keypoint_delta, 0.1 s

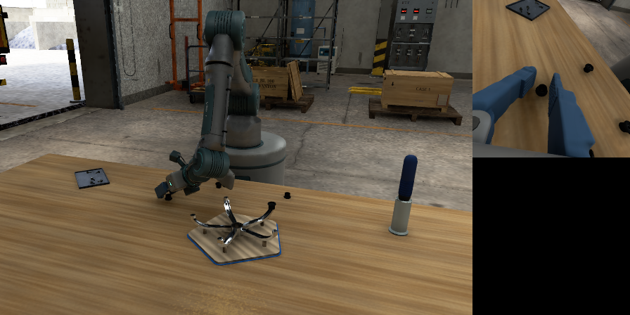R -198 478 1046, -55 57 61, 74 0 67, 27. Base. Camera 1265, 0 34 94, 100 -1 0

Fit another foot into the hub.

R499504499500500500500500500 B500500500
